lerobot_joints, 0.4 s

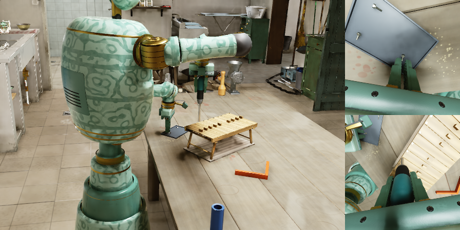R joints 103 37 -102 115 -118 97 3, 409 -138 1037, 1 0 -100, 71 -71 0, 31. L joints 32 12 -56 90 69 -117 -140, 387 56 784, 0 0 -100, -81 -58 0, 7. Torso joints 378. Base. Camera -815 -1275 1507, 64 69 -34, 74 -67 2
{"right_j1.pos": 102.8, "right_j2.pos": 37.4, "right_j3.pos": -101.5, "right_j4.pos": 115.4, "right_j5.pos": -117.5, "right_j6.pos": 97.3, "right_j7.pos": 2.6, "right_grip.pos": 28, "left_j1.pos": 32.5, "left_j2.pos": 12.3, "left_j3.pos": -56.5, "left_j4.pos": 90.0, "left_j5.pos": 68.8, "left_j6.pos": -117.3, "left_j7.pos": -140.3, "left_grip.pos": 6, "t1.pos": 378.1, "forward.pos": 0.0, "left.pos": 0.0, "turn_left.pos": 0.0}

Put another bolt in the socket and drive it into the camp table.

{"right_j1.pos": 102.2, "right_j2.pos": 37.4, "right_j3.pos": -101.8, "right_j4.pos": 115.3, "right_j5.pos": -117.9, "right_j6.pos": 96.9, "right_j7.pos": 2.8, "right_grip.pos": 0, "left_j1.pos": 32.5, "left_j2.pos": 12.3, "left_j3.pos": -56.5, "left_j4.pos": 89.9, "left_j5.pos": 68.8, "left_j6.pos": -117.3, "left_j7.pos": -140.3, "left_grip.pos": 8, "t1.pos": 377.9, "forward.pos": 0.0, "left.pos": 0.0, "turn_left.pos": 0.0}
